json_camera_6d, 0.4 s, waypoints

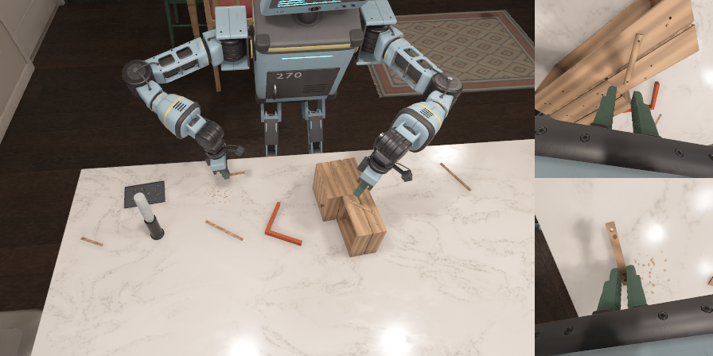R -150 -14 1376, 17 59 79, 7 79 -61, 10. L 286 37 1168, -25 60 76, -56 56 -62, 22. Base. Camera 1166, -1 -60 -80
{"right": {"position": [-0.150, -0.014, 1.376], "rotation": [0.982, -0.160, -0.097, 0.069, 0.790, -0.610], "gripper": 0.010}, "left": {"position": [0.286, 0.037, 1.168], "rotation": [0.792, 0.579, -0.194, -0.557, 0.556, -0.617], "gripper": 0.022}, "base": [0.000, 0.000, 0.000]}

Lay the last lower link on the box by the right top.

{"right": {"position": [-0.071, -0.034, 1.324], "rotation": [0.800, -0.552, -0.237, 0.265, 0.678, -0.686], "gripper": 0.007}, "left": {"position": [0.264, -0.023, 1.178], "rotation": [0.578, 0.816, 0.012, -0.435, 0.321, -0.841], "gripper": 0.022}, "base": [0.000, 0.000, 0.000]}
